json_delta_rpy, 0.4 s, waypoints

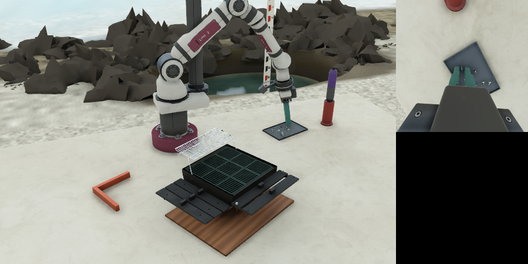R 36 446 27, 6 16 -99, 94 -34 0, 12. Camera 1349 -300 773, -85 24 -47, 29 96 -3

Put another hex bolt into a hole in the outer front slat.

{"arm": {"position": {"x": -0.7, "y": 0.2, "z": -11.0}, "rotation": {"roll": 0.1, "pitch": 0.3, "yaw": 0.3}}}
